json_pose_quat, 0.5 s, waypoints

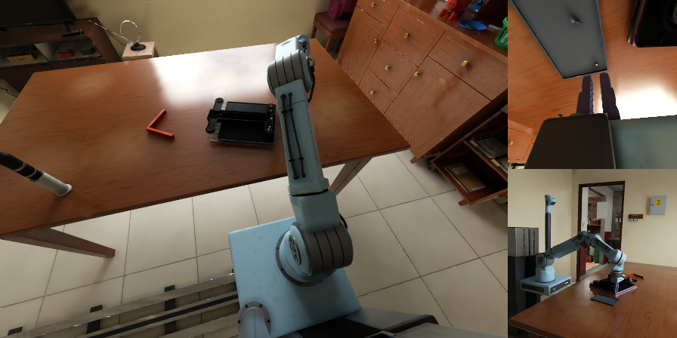R 703 -171 62, 0 0 -100, 16 99 0, 11. Base. Camera 8 168 613, 52 -13 -84, -24 -97 0
{"arm": {"position": [0.703, -0.171, 0.062], "rotation": [0.001, -0.082, -0.997, 0.001], "gripper": 0.011}, "base": [0.000, 0.000, 0.000]}

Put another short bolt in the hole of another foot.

{"arm": {"position": [0.705, -0.171, 0.016], "rotation": [0.000, -0.071, -0.997, 0.002]}}
